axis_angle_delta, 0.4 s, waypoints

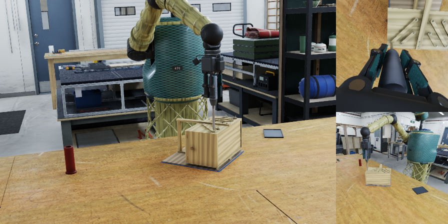R 905 109 325, 0 0 -100, -69 72 0, 32. Base. Camera 2517 -99 626, -97 1 -22, 3 100 -5

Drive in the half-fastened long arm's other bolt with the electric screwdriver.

position: 0.0 -0.1 -0.1; rotation: 0.96 0.06 0.28 0.2; gripper: 2.3
base: 0.0 0.0 0.0
